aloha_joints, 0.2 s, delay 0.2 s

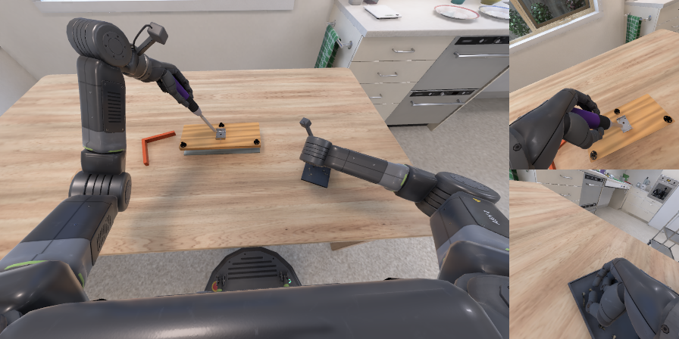R joints 55 46 -72 111 22 -105 139, 486 -276 8, 30 6 -95, 23 -97 2, 2, tips 18 35 106, 18 60 108, 6 43 74, -10 40 66, -21 39 59. L joints 59 20 -15 94 41 -101 31, 583 175 223, -8 -34 -94, -100 2 7, 23, tips 16 -28 124, 24 -66 125, 7 -66 124, -10 -43 56, -22 -41 51. Torso joints 242. Base. Head -3 53. Camera 109 -5 556, 53 -4 -85, -6 -100 0
[1.023, 0.355, -0.261, 1.632, 0.721, -1.771, 0.544, 0.24, 0.016, -0.028, 0.124, 0.024, -0.066, 0.125, 0.007, -0.066, 0.124, -0.010, -0.043, 0.056, -0.022, -0.041, 0.051, 0.963, 0.797, -1.265, 1.930, 0.386, -1.836, 2.425, 0.02, 0.018, 0.035, 0.106, 0.018, 0.060, 0.108, 0.006, 0.043, 0.074, -0.010, 0.040, 0.066, -0.021, 0.039, 0.059, 0.242, 0.000, 0.000, 0.000, -0.059, 0.922]

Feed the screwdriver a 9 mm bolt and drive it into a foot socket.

[1.024, 0.355, -0.261, 1.632, 0.722, -1.771, 0.543, 0.09, 0.018, -0.049, 0.117, 0.021, -0.055, 0.121, 0.006, -0.057, 0.121, -0.010, -0.042, 0.056, -0.021, -0.041, 0.051, 0.959, 0.796, -1.271, 1.924, 0.384, -1.822, 2.423, 0.02, 0.018, 0.035, 0.106, 0.018, 0.059, 0.108, 0.006, 0.043, 0.074, -0.010, 0.040, 0.066, -0.021, 0.039, 0.059, 0.242, 0.000, 0.000, 0.000, -0.059, 0.922]
